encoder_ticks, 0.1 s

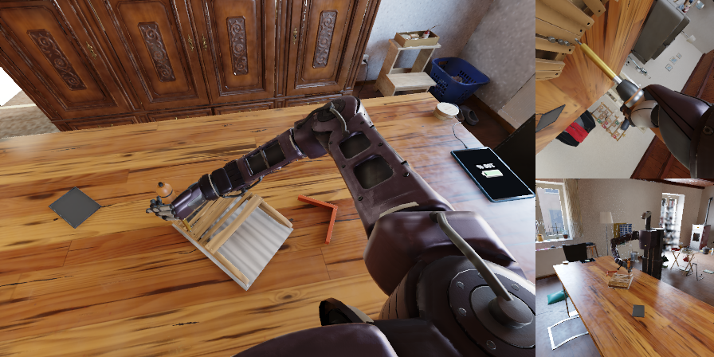R joints 80 26 -124 86 -138 -32 115, 498 85 197, 65 76 -11, -76 62 -19, 0, tips 16 59 95, 18 63 105, 4 35 101, -10 50 101, -22 75 91. Torso joints 735. Base. Head -24 53. Camera 118 -32 688, 55 -24 -80, -41 -91 0
2953,2344,637,3028,473,1680,3360,0,16,59,95,18,63,105,4,35,101,-10,50,101,-22,75,91,735,0,0,2048,1775,2652

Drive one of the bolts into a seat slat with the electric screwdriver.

2948,2345,638,3027,473,1680,3356,0,19,80,76,18,54,104,4,31,99,-10,50,101,-21,78,90,735,0,0,2048,1775,2652
